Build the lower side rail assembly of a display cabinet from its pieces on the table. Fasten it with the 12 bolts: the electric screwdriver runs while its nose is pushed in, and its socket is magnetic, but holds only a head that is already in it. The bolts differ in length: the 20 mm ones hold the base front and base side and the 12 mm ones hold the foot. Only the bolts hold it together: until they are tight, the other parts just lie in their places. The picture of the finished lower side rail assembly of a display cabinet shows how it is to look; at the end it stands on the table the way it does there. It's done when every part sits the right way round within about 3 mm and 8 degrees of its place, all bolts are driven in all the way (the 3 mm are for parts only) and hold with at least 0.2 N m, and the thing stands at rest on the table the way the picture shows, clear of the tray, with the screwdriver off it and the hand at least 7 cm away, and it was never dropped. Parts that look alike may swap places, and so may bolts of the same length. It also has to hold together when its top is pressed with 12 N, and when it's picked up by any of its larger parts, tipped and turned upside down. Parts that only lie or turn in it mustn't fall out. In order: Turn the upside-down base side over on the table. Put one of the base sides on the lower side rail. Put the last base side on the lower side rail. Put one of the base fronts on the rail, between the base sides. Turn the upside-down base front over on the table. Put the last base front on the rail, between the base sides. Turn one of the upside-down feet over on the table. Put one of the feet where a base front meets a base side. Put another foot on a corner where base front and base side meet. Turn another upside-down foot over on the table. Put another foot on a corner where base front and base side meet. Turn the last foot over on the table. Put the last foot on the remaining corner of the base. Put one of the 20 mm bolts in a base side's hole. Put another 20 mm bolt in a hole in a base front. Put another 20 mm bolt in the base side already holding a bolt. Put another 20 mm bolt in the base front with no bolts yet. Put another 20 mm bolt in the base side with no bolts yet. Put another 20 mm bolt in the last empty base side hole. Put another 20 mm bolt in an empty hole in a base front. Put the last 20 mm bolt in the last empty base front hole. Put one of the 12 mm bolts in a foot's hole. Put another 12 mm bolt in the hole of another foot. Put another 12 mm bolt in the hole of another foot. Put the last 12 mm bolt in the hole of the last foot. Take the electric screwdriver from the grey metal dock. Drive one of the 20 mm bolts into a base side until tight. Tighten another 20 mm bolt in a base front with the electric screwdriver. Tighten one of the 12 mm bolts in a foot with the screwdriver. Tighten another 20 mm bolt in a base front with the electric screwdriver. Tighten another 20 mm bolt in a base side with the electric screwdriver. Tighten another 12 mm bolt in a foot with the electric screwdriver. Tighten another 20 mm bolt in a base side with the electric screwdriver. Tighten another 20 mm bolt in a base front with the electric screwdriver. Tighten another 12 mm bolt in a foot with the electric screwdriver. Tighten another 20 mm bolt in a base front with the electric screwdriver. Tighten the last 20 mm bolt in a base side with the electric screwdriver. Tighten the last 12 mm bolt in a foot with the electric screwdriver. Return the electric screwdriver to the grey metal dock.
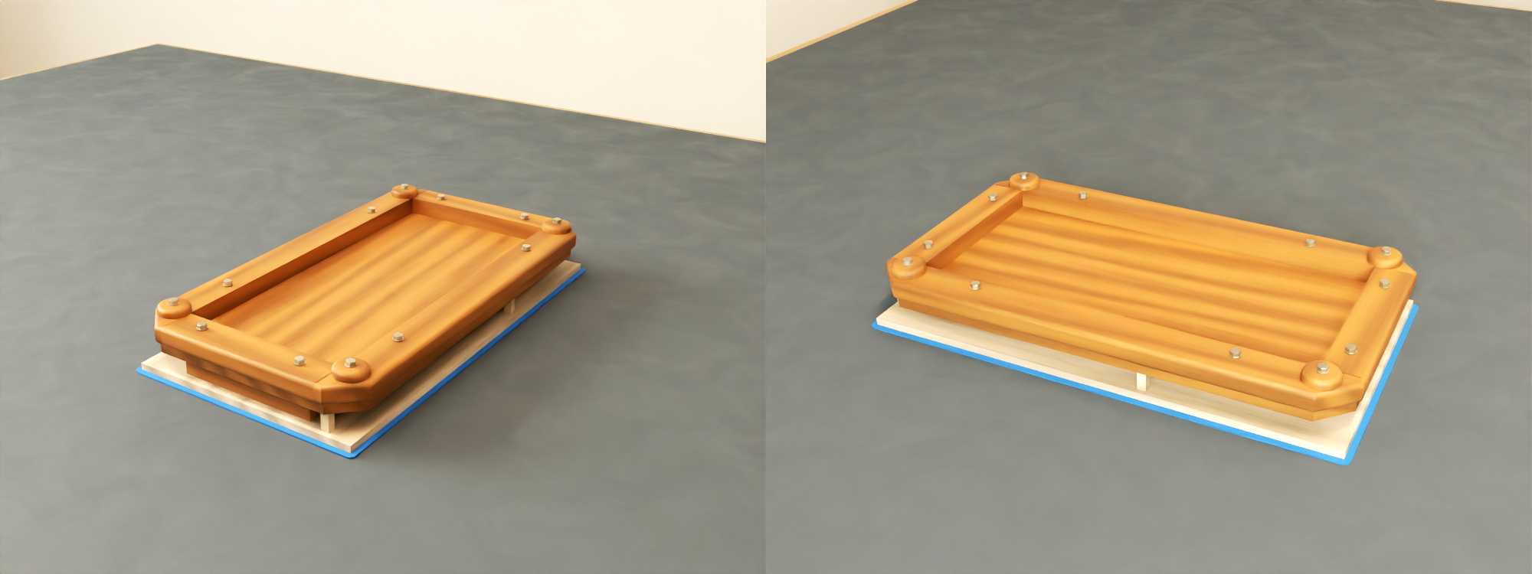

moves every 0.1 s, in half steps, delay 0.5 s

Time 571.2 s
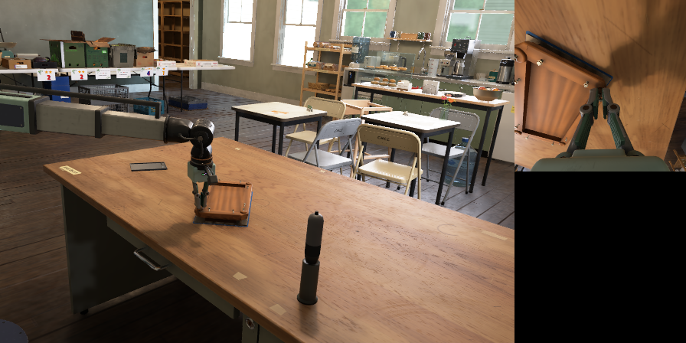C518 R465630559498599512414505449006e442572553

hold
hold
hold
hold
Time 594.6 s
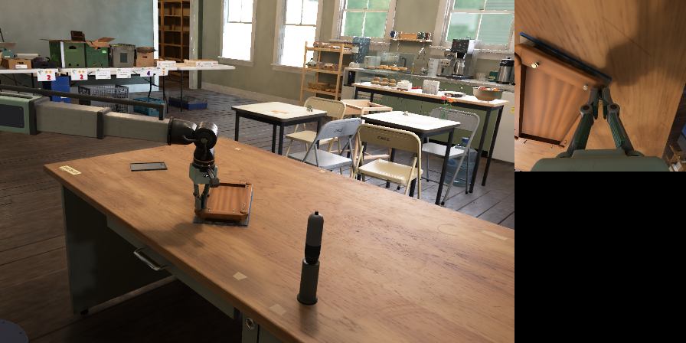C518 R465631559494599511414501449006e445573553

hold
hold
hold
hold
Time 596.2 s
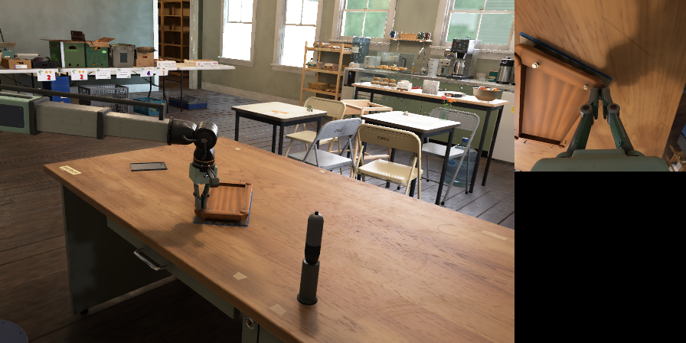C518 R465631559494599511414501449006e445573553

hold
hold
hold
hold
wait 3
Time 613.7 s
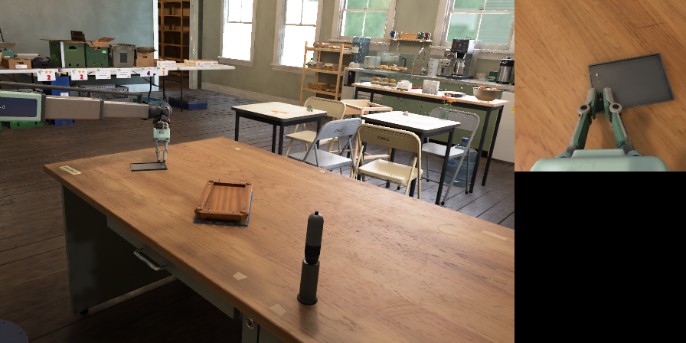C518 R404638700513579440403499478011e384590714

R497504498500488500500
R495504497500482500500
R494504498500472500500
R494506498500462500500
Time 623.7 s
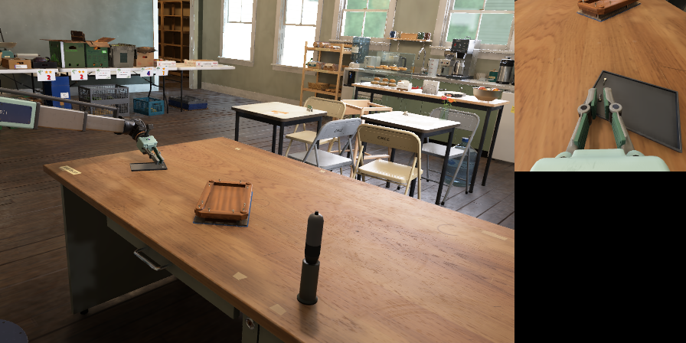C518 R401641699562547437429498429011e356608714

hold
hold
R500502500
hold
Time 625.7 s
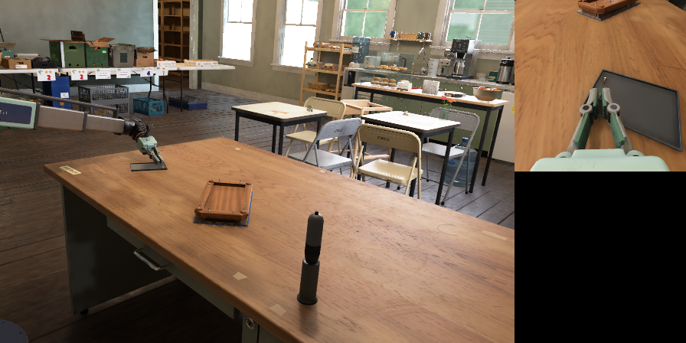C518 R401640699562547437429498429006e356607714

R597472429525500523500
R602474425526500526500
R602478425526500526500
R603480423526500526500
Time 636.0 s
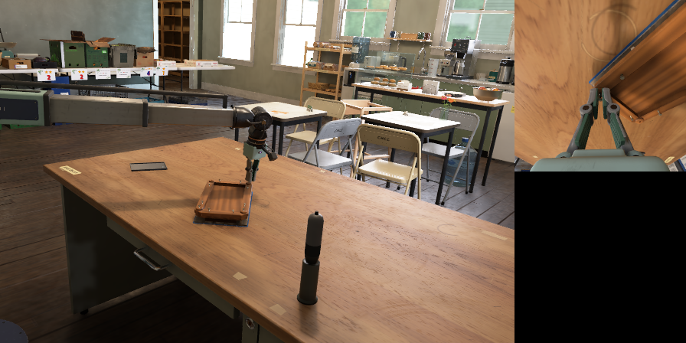C518 R503629625491599510430501429006e485572613

R501502496
hold
R500504497
hold
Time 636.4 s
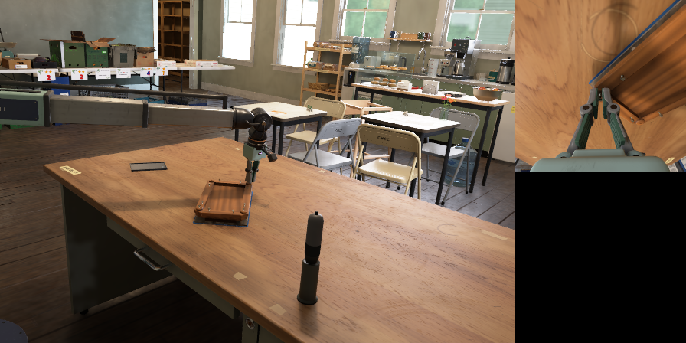C518 R503630625491599510430501429006e485573613

R500504500
hold
R500502500
hold
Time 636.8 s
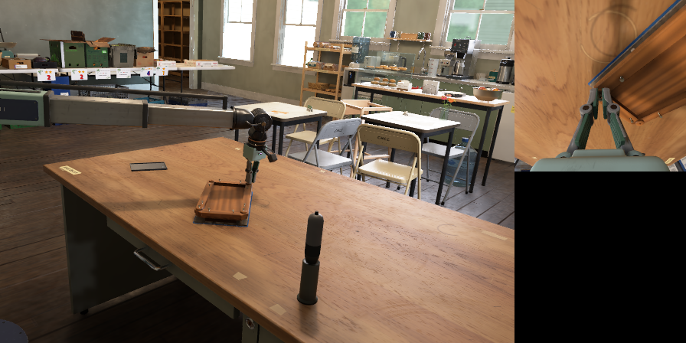C518 R503630624491599510430501429006e485573613

hold
hold
hold
hold
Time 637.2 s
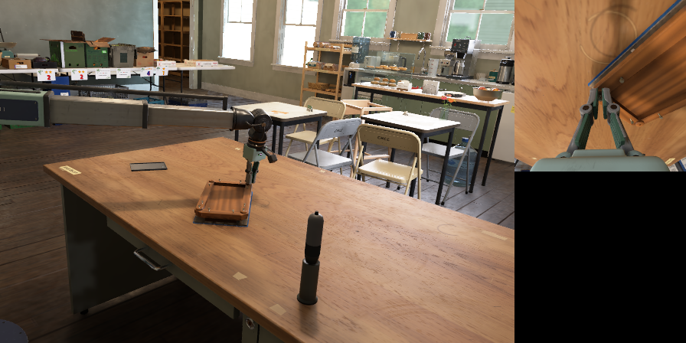C518 R503631624491599510430501429006e485573613

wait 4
R500502500
R502502501
R502504501
R500504500
hold
R498504499
R498504499
hold
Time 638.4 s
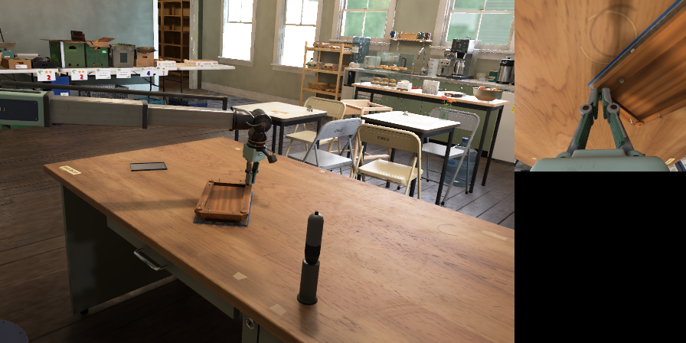C518 R503631624491599510430501429006e485573613

R499504502
R500504503
R502502504
hold
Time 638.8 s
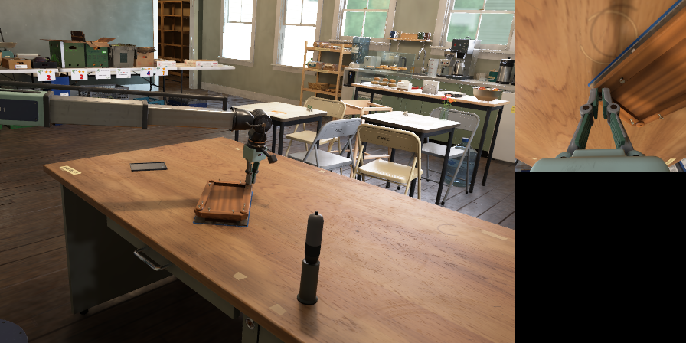C518 R503631624491599510430501429006e485574613

R499502502
R497502498
hold
hold
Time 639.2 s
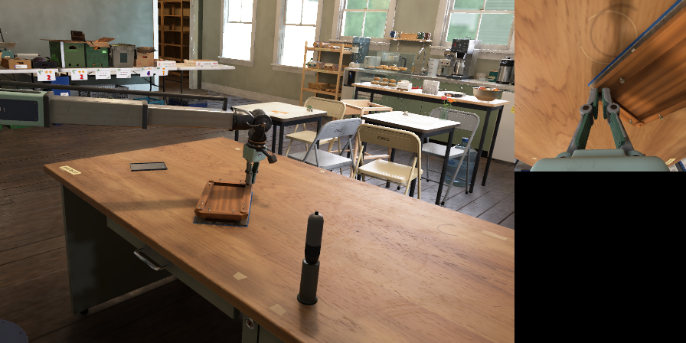C518 R503631624491599510430501429006e485574613

R499502502
hold
R499504504
hold
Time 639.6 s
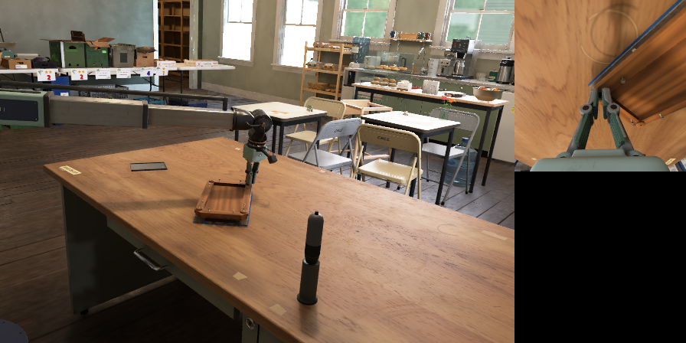C518 R503631625491599510430501429006e485574613

R498502503
hold
hold
hold
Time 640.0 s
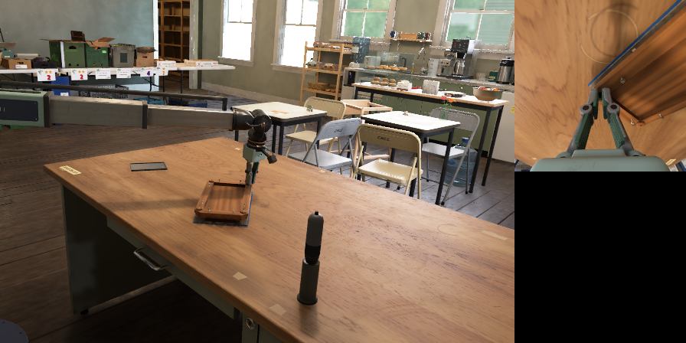C518 R503631625491599510430501429006e485574613

R496504502
hold
hold
R498504503500500503500
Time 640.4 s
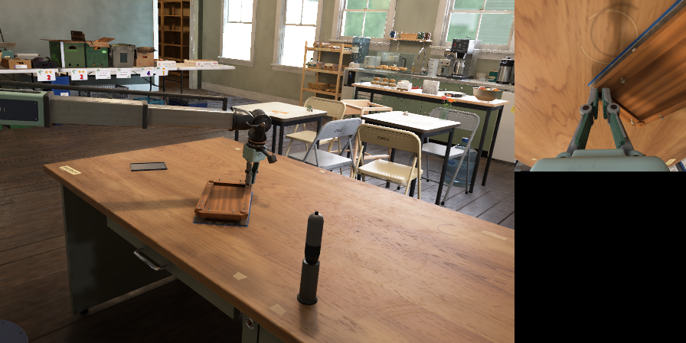C518 R503631625491599510430501429006e485574613

hold
hold
hold
hold
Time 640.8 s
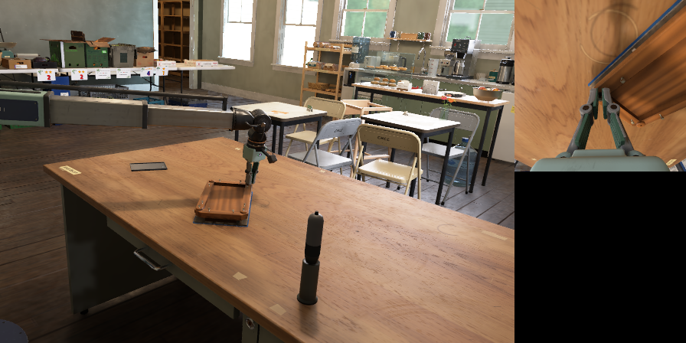C518 R503631625491599510430501429006e485574613

R500502500505500503500
R501502498509500509500
hold
R501502498505500506514
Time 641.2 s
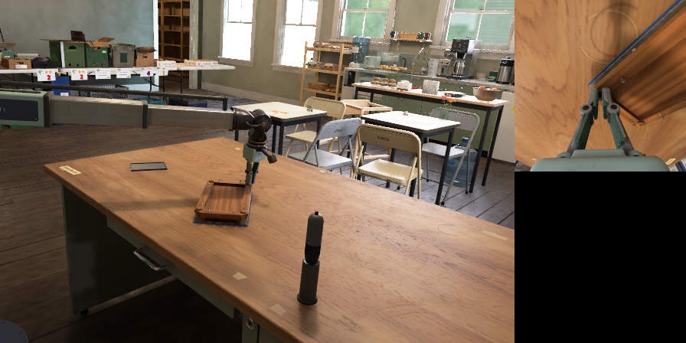C518 R503631625491599510430500429006e485574613

R500502500502500501503
hold
hold
hold
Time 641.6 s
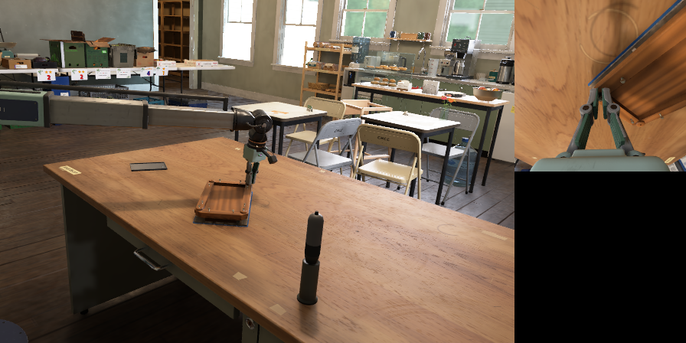C518 R503631624488598513430500429006e487574612

hold
hold
hold
hold
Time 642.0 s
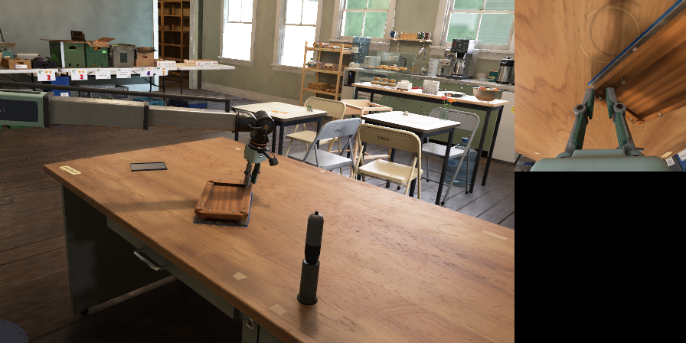C518 R503632624487598514430500429009e487574611

hold
hold
hold
hold
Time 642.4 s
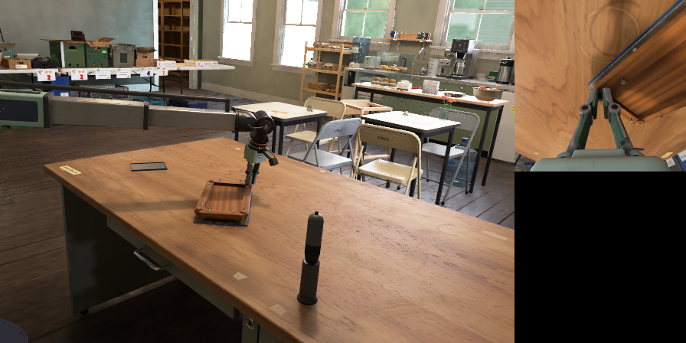C518 R503632624487598513430500429008e487574611

hold
hold
hold
hold
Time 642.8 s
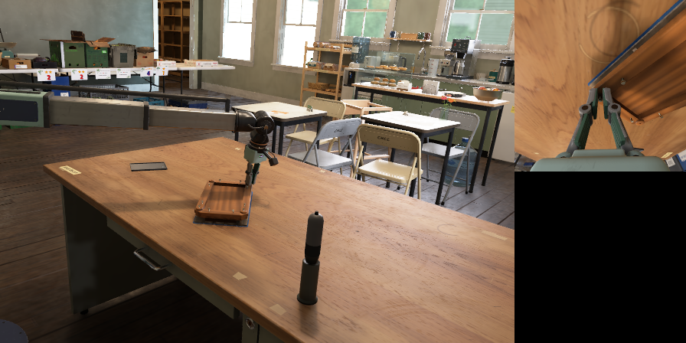C518 R503632624487598513430500429008e487574611

hold
hold
hold
hold
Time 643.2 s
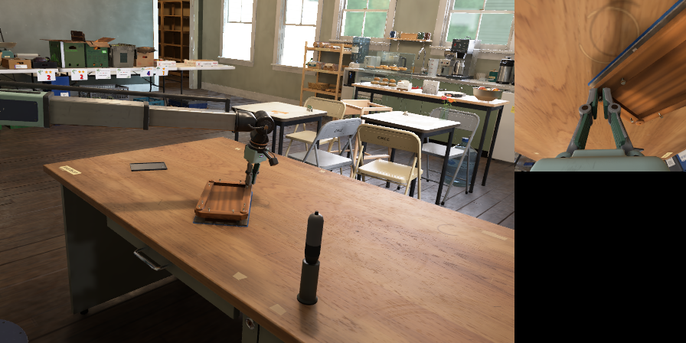C518 R503632624487598513430500429008e487574611

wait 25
R500498500500500500505
R502494501
R500488500
R499480502
R491474506497508498500
R478470514492524494500
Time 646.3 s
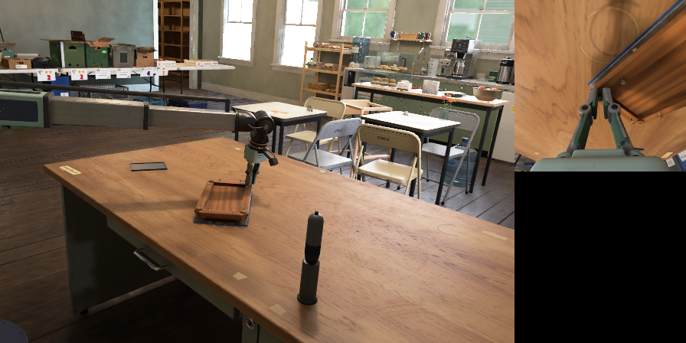C518 R503632624487598513430500429008e487574611

R460470526485544490500
R440474536479564485503
R426482546475580487500
R413494554475590490495
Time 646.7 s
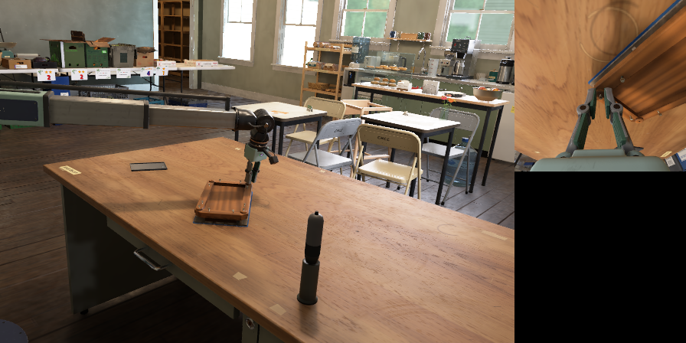C518 R503629625487598513429500430013e487572611

R408502557480596493500
R403508561485600497500
R402510563491602499500
R403514564497604500500
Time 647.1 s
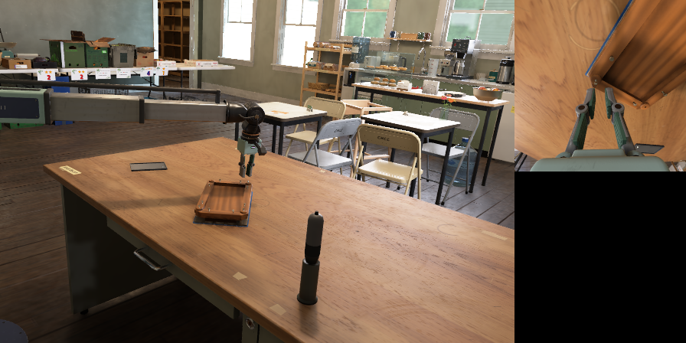C518 R494625630497600506411500454017e474567619

R403516564501604498500
R403516564504606498500
R402516566504606498500
R400516569503604500500
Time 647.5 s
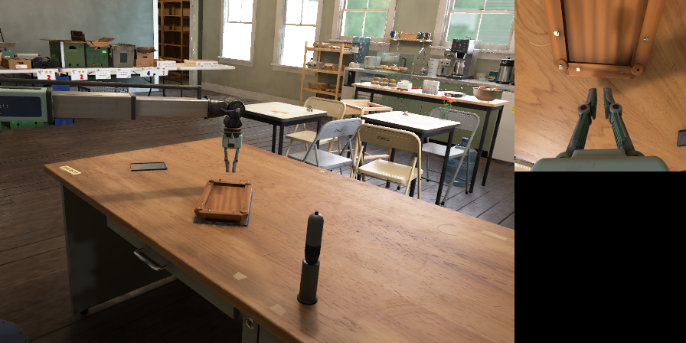C518 R477626641500600497401500513011e458568631

R400516569500604503500
R399514566497602508500
R402512563495602514500
R403512561495598521500
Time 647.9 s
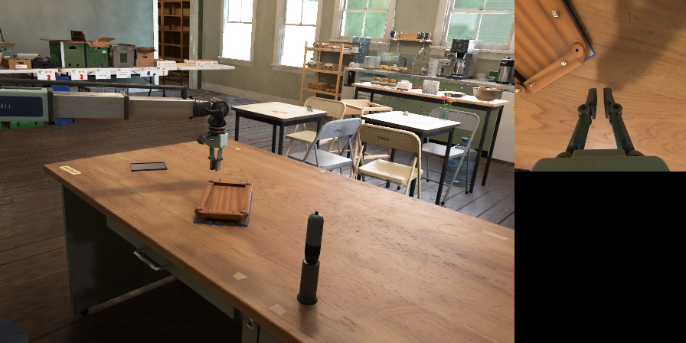C518 R462628652500600499424501565011e443570639

R407510559495594528500
R412508558499590536500
R419508556504584542500
R424506552510578549500
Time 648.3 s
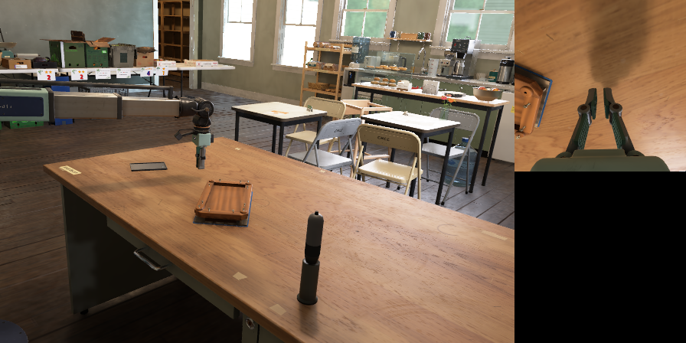C518 R448630662496600499464500593011e430572648

R428506547516572550500
R434506544522568552500
R438508542529564552500
R441508542535562551500
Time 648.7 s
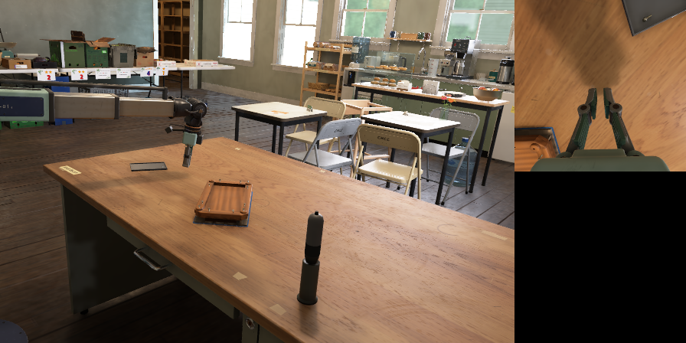C518 R434632672480598504514499599011e425575654

R445506540541558549500
R446506538545556547500
R453510535547552541500
R458516532546546535500
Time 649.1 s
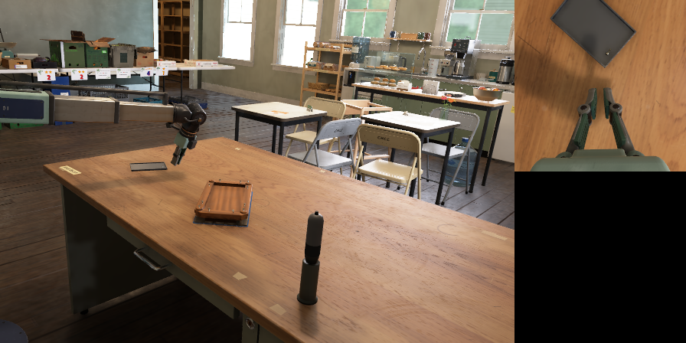C518 R422633680457586529555499584011e426581650

R470520525539538528500
R480522515528526520500
R489518509516516512500
hold
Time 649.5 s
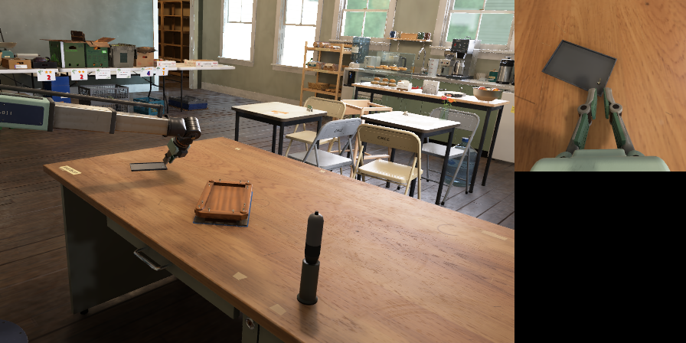C518 R415635685451566557575499566011e421593639

hold
R500502500
hold
hold
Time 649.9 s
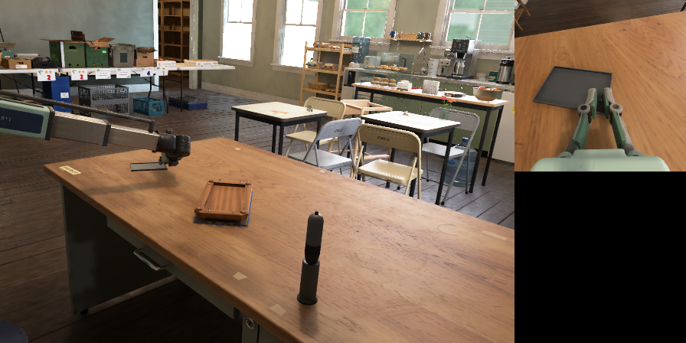C518 R411638688455548575585499552011e414604633

hold
hold
hold
hold
hold
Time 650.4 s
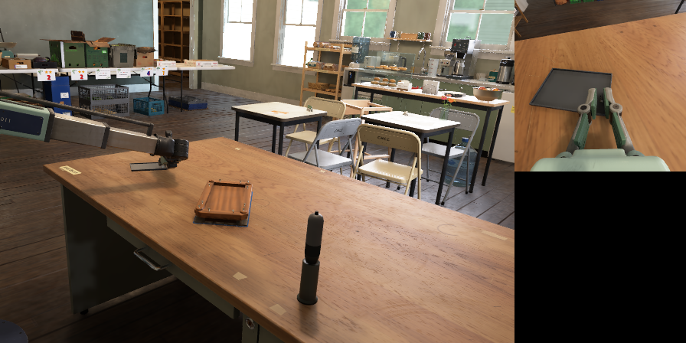C518 R411638688456547576586499551011e414605632

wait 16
R499502502
R500506503501502498500
R499508502
R499506502500504500500
R497504500500506500500
R496504499500514500500
R492504497500524500500
R491504496500534500500
R491504496500542500500
R492506497500548500500
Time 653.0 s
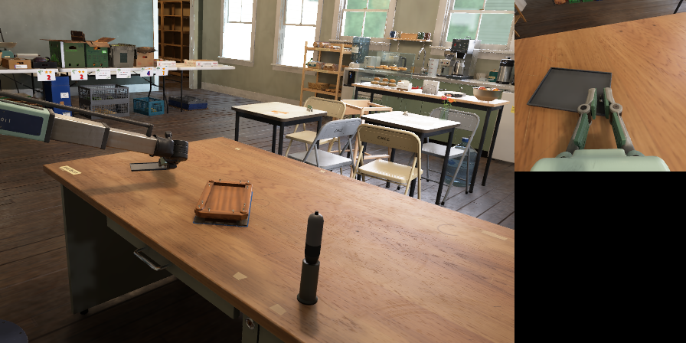C518 R410639689457547577587498549011e413606632

R491506499500550500500
R491502499500548500500
R493500500500540500500
R494500498500530500500
